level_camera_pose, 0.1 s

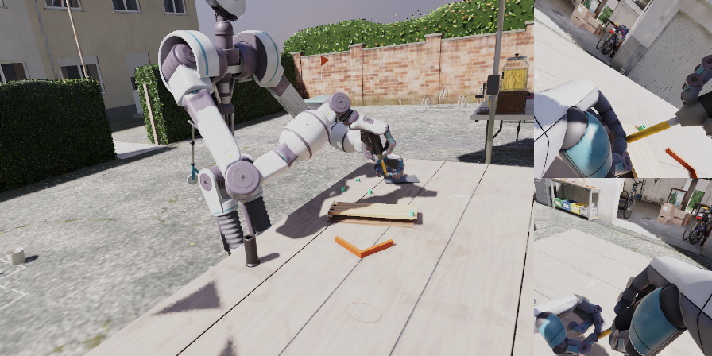R 393 359 1317, 23 93 27, 88 -8 -47, 25, tips 24 36 153, 33 79 153, 8 82 153. L 431 478 1342, -48 37 -80, -86 -2 51, 0, tips 24 -51 133, 28 -66 135, 9 -55 82. Base. Camera 1352, -3 31 95, 99 11 0
R598590579523593527588492453025t500500500i500500500m500500500 L608620585452537420414498551000t500500500i500500500m500500500 B500500500

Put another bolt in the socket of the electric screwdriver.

R598589579523593528588492453009t502526491i498489496m500486494 Lt502499500i501503499m500500502
